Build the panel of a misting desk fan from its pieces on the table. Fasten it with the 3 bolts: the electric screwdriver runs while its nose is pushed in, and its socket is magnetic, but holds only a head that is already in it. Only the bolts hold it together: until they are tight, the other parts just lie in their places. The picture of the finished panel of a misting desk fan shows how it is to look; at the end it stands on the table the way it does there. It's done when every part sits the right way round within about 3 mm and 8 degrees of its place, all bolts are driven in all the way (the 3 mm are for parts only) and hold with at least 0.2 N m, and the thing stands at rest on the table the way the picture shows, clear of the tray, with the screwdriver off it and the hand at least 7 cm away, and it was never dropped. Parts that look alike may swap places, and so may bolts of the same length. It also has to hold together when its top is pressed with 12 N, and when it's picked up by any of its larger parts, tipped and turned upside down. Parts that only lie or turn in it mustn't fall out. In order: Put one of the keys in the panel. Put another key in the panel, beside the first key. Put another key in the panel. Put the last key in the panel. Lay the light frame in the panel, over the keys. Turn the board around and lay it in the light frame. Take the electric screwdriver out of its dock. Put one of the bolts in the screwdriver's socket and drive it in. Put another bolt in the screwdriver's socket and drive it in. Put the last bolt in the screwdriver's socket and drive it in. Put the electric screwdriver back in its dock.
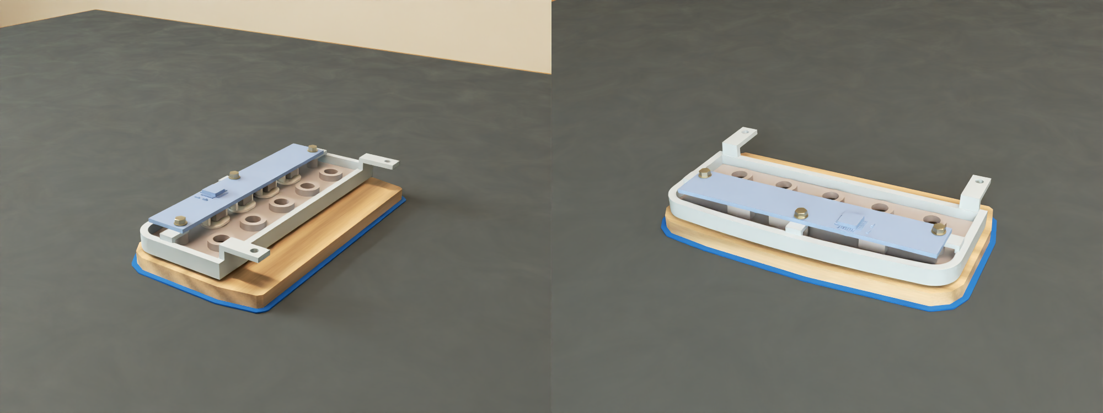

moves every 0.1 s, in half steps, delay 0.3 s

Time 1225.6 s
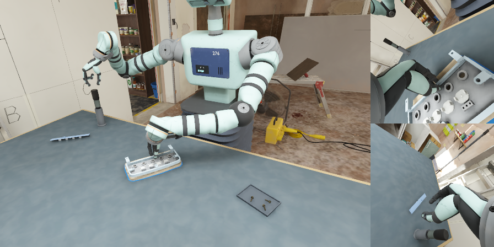C526 R390565501500600499405499469015t513520604i513559605m505536562e412566569 L461627443494600501546504411003t513471605i518457606m504456605e544579430

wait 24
Lm499500500
hold
hold
Li499502499m500500499
hold
hold
hold
hold
hold
hold
hold
hold
hold
hold
hold
hold
Lt500497499i500501500
Lt500499500i500501500
Lt500501500i500499500m500499500
Lt500502500i500498500m500498500
Lt500502500i500497500m500497500
Lt500503500i500497500m500497500
hold
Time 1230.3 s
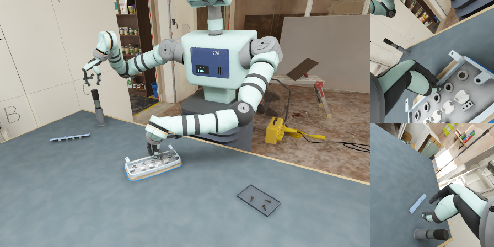C526 R390565501500600499405499469015t513520604i513559605m505536562e412566569 L461627444494600502546504411004t513472605i517457606m503455604e544579430

Lt500503500
Li500499500m500499500
L502490500
L502482500t501502500
L502472500t500499500i500496500m500499500
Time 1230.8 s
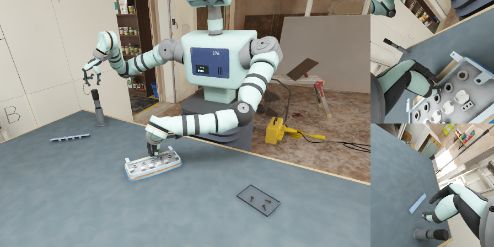C526 R390565501500600499405499469015t513520604i513559605m505537563e412566569 L461627444494600502546504411010t513475605i517453605m503452604e544579430

L504466498t500497500
L504464500t500496500m500498501
L502466502
L502474502
L504484500
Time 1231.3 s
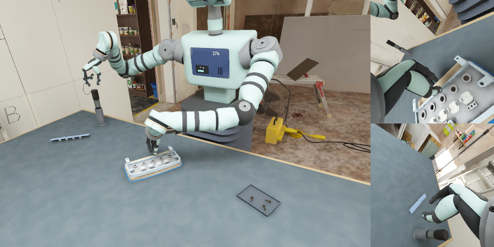C526 R390565501500600499405499469015t513520604i513559605m505537563e412566569 L461621443494600501546504411012t513474605i517450605m503451604e545577428

L504490500
hold
hold
hold
hold
